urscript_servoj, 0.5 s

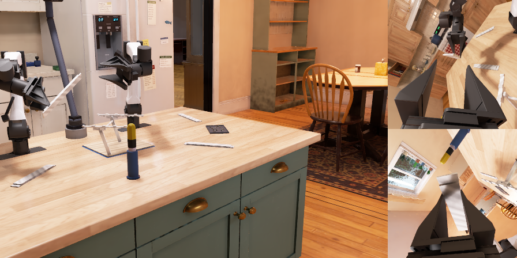R joints -29 -31 126 34 28 -87, 370 -323 245, 74 60 -30, -58 34 -74, 30. L joints 30 9 96 -4 21 102, 329 -55 350, -15 -99 -7, -36 12 -92, 55. Camera 1772 -1031 548, -67 70 -25, 72 69 0
servoj([-0.5044, -0.5349, 2.1957, 0.6001, 0.4886, -1.5203]) # right
rq_move(153) # right
servoj([0.5195, 0.1582, 1.6759, -0.0687, 0.3749, 1.7738]) # left
rq_move(68) # left

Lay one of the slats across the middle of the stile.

servoj([-0.2419, -0.6203, 2.2718, 0.2543, 0.4730, -1.4175]) # right
rq_move(187) # right
servoj([0.5206, 0.1598, 1.6836, -0.0852, 0.3707, 1.7840]) # left
rq_move(67) # left
